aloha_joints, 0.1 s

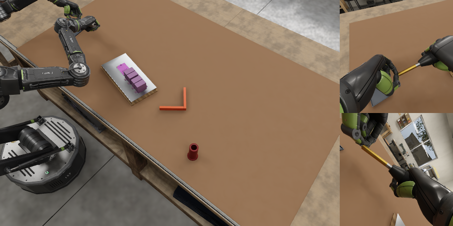R joints 68 28 -71 100 13 -79 51, 618 -109 879, 43 -25 -87, 90 21 38, 0, tips 35 63 103, 20 36 70, 5 35 69, -9 31 64, -22 31 60. L joints 68 22 -51 78 63 -79 53, 591 36 885, -25 -47 -84, -96 6 26, 0, tips 17 -39 106, 19 -51 108, 7 -45 62, -10 -43 56, -22 -41 51. Torso joints 312. Base. Camera -36 -1171 1863, 42 35 -84, 64 -77 0
[1.181, 0.376, -0.890, 1.355, 1.108, -1.376, 0.925, 0.00, 0.017, -0.039, 0.106, 0.019, -0.051, 0.108, 0.007, -0.045, 0.062, -0.010, -0.043, 0.056, -0.022, -0.041, 0.051, 1.181, 0.495, -1.240, 1.752, 0.221, -1.387, 0.888, 0.00, 0.035, 0.063, 0.103, 0.020, 0.036, 0.070, 0.005, 0.035, 0.069, -0.009, 0.031, 0.064, -0.022, 0.031, 0.060, 0.312, 0.000, 0.000, 0.000]

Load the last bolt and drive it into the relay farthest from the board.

[1.182, 0.370, -0.891, 1.356, 1.107, -1.372, 0.927, 0.00, 0.020, -0.054, 0.096, 0.022, -0.037, 0.098, 0.007, -0.045, 0.062, -0.011, -0.043, 0.056, -0.022, -0.041, 0.051, 1.183, 0.479, -1.248, 1.747, 0.215, -1.401, 0.886, 0.00, 0.034, 0.065, 0.102, 0.021, 0.043, 0.056, 0.005, 0.043, 0.058, -0.011, 0.041, 0.054, -0.021, 0.040, 0.051, 0.312, 0.000, 0.000, 0.000]
